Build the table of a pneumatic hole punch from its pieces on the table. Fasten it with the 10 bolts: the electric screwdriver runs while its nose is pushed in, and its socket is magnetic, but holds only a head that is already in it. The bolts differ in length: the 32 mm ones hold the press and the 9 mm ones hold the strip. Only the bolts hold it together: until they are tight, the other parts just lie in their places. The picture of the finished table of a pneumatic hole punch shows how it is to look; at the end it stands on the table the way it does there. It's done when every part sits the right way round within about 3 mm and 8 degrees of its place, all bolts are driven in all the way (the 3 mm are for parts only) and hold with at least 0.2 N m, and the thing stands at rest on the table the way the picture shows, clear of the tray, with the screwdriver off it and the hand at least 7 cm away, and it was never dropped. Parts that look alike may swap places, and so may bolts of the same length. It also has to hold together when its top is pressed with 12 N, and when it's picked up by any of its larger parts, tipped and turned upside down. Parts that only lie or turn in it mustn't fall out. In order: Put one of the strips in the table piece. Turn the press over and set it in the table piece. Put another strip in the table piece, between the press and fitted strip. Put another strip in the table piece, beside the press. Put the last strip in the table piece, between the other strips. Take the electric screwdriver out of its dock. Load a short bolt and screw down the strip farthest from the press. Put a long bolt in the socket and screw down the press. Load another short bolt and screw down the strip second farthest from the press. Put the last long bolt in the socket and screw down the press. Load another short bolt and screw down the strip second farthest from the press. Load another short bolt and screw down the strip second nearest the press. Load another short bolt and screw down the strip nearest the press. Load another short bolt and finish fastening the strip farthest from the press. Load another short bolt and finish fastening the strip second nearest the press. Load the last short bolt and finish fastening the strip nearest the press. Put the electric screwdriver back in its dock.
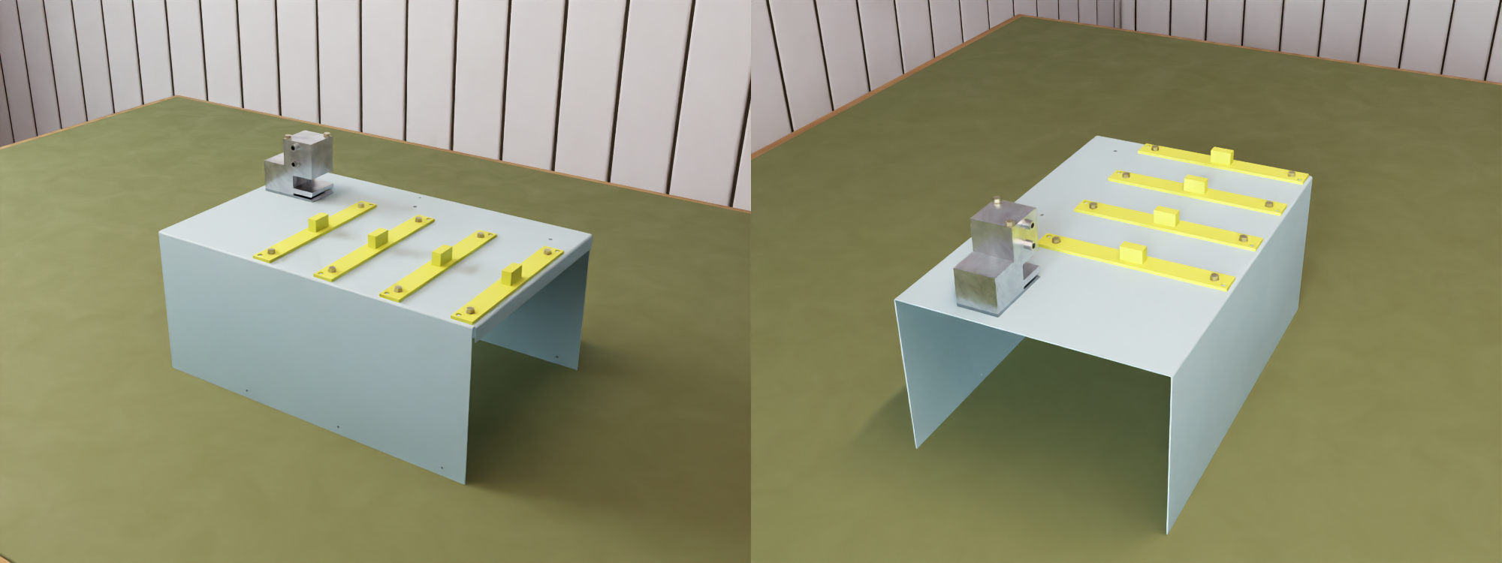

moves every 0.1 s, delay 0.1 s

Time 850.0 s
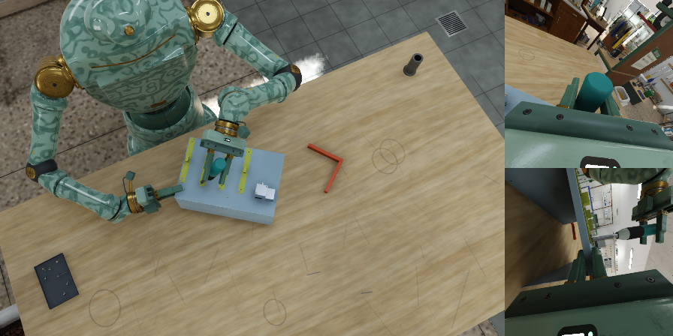C572 R444809338596499529499400501012e329817356 L472765330475528407411456511036e527792424

L511505496501500500500
hold
hold
L511506495
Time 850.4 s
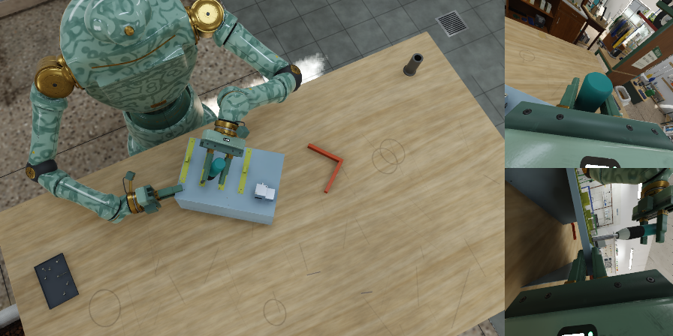C572 R444809338596499529499400501012e329817356 L472765330475528407410458512035e527792424

hold
L511506496
hold
hold
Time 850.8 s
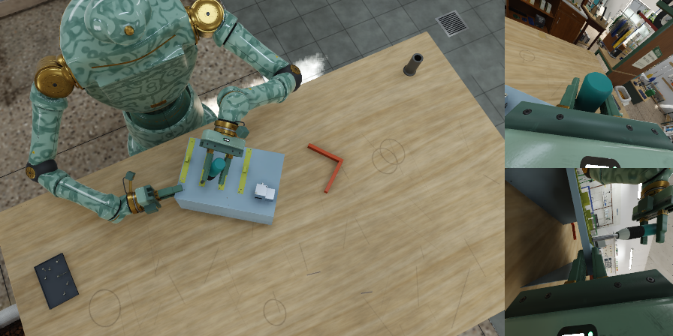C572 R444809338596499529499400501012e329817356 L472765330475528407410458512035e527792423

hold
hold
hold
hold
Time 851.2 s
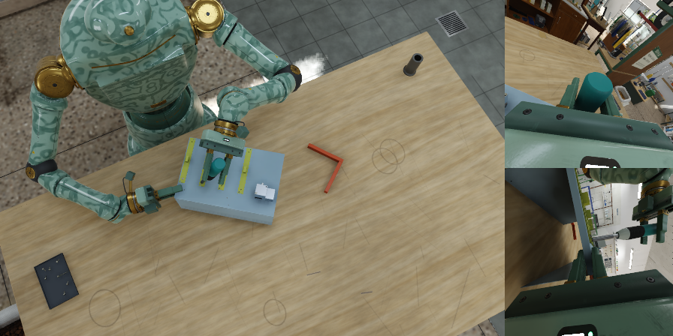C572 R444809338596499529499400501012e329817356 L472765330475528407410458511035e527792423

hold
hold
hold
hold
hold
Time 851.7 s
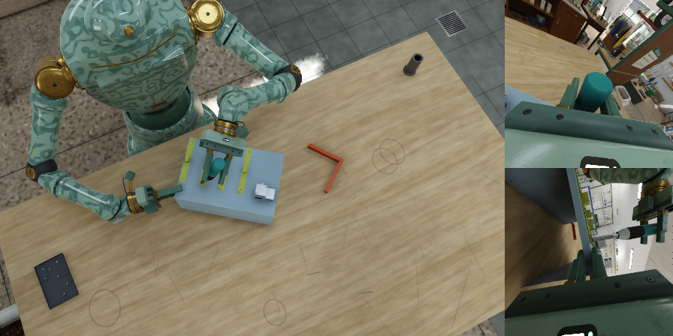C572 R444809338596499529499400501012e329817356 L472765330475528407410458512035e527792423

hold
hold
hold
hold
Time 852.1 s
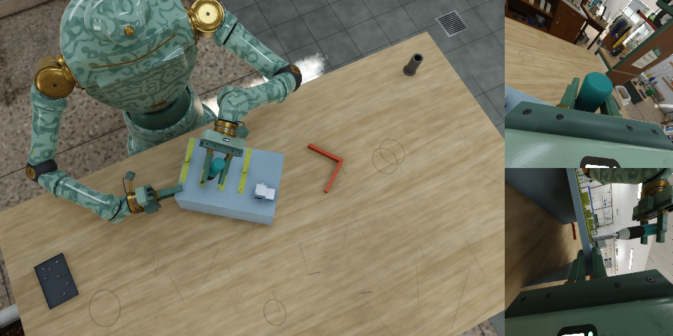C572 R444809337596499529499400501012e329817356 L472765330475528407410458512035e527792423

hold
L511505496501499501500
L509504496501499500500
L507502496501499498500
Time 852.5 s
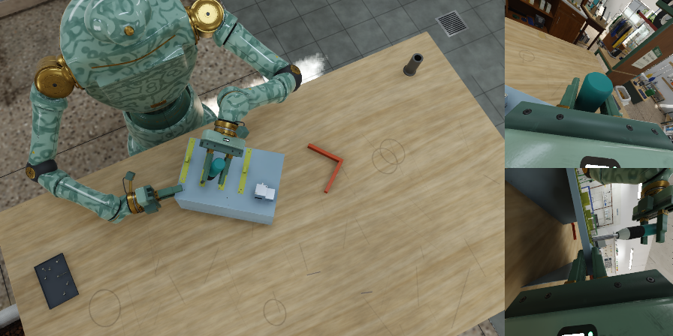C572 R444809337596499529499400501012e329817356 L472765330475528407410458511035e527792423

L506502496501500498500
L504501497501500498500
L503501497500500498500
L503500497
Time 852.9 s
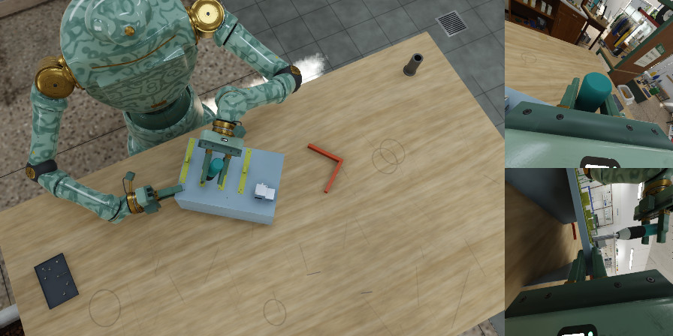C572 R444809337596499529499400501012e329817356 L471765330476529407408463512035e527791422

L504500498
hold
L504501498
L504500498
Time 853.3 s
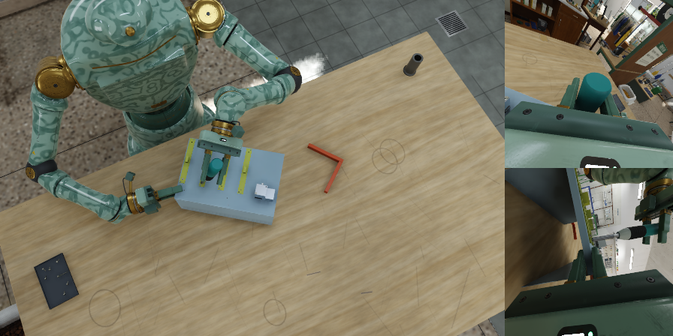C572 R444809337596499529499400500012e329817356 L471765329477529407407464511034e526790422

hold
hold
hold
hold
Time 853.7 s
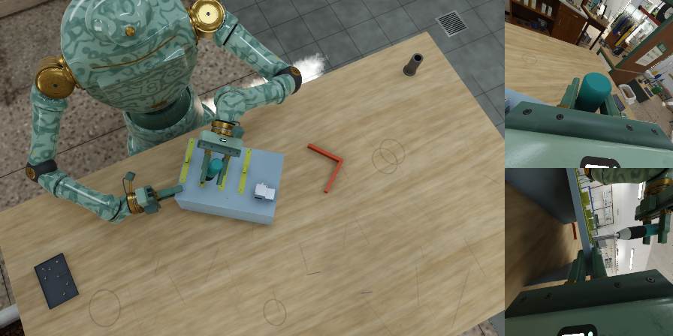C572 R444809337596499529499400500012e329817356 L471765329477529407407464512034e526790422

L504500499
hold
hold
L503500499500499500500
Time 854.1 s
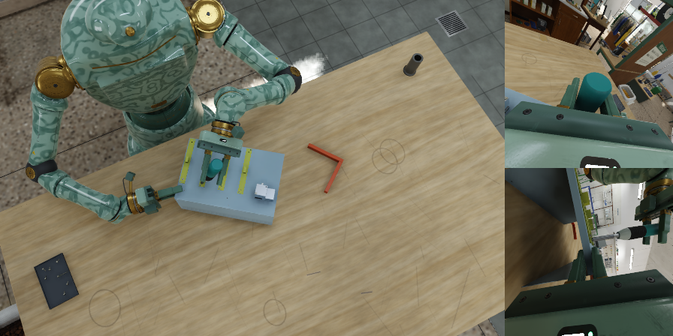C572 R444809337596499529499400500012e329817356 L470765329477529407408464512035e526790422

L501500500500500499500
L499500500500500498500
L498500501500500498500
L497500501500500497500
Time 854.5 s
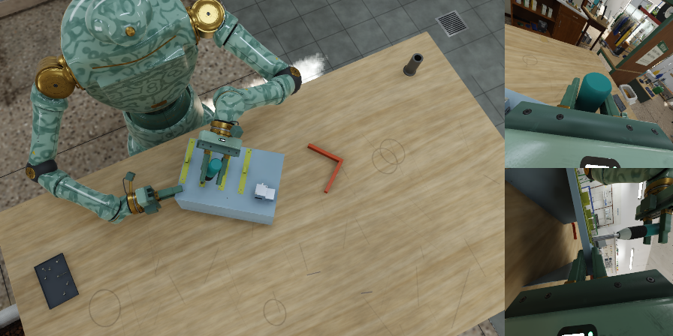C572 R444809337596499529499400500012e328817356 L470765329478529407407466512034e526790421

L496499501500500497500
L496499501
L497499501
L497499501501500500500
